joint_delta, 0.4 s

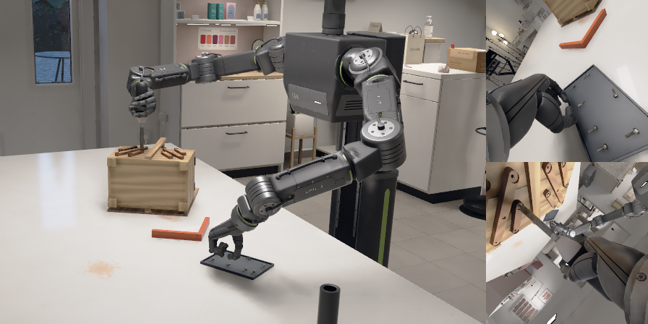R joints 60 61 -65 89 -32 51 8, 581 -195 289, 78 59 -18, -62 76 -19, 0, tips 14 41 101, 20 46 104, 4 29 98, -11 39 103, -22 39 90. L joints 46 55 -69 77 102 -43 -56, 526 288 25, 1 0 -100, -53 85 0, 3, tips 15 -28 90, 15 -51 91, 6 -36 62, -9 -34 56, -18 -32 50. Torso joints 744. Base. Camera 1152 1484 622, -47 -84 -26, -88 48 4

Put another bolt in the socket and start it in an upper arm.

R500498499498498500501500t502515493i497486494m500499499l501499499 L500499500499500500499500t500500500i500500500m500500499r500500500l500500500 B500500500
